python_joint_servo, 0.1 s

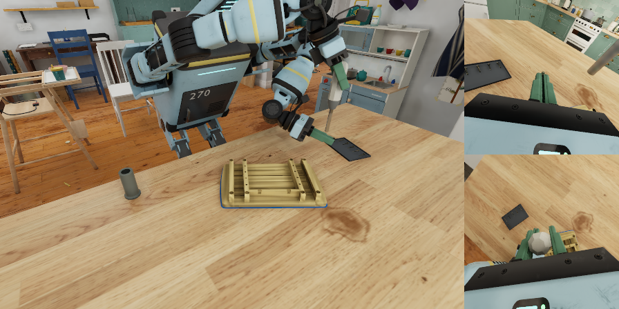R joints 147 -4 -91 47 108 -74 2, 647 104 312, 31 39 -87, 78 -63 0, 30. L joints 144 8 -133 106 -138 95 -37, 625 148 111, 83 47 -29, 51 -85 9, 2. Torso joints 304. Base. Camera 1020 -490 506, -70 46 -55, 56 83 -1
right.servo_j([2.568, -0.075, -1.586, 0.820, 1.885, -1.294, 0.040])
right.gripper.move(0.030)
left.servo_j([2.512, 0.142, -2.321, 1.842, -2.413, 1.660, -0.651])
left.gripper.move(0.002)
torso.move(0.304)
base.move(0.000, 0.000, 0.000)

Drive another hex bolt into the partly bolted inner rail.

right.servo_j([2.602, -0.134, -1.613, 0.784, 1.922, -1.284, 0.062])
right.gripper.move(0.000)
left.servo_j([2.519, 0.073, -2.373, 1.852, -2.489, 1.727, -0.640])
left.gripper.move(0.000)
torso.move(0.301)
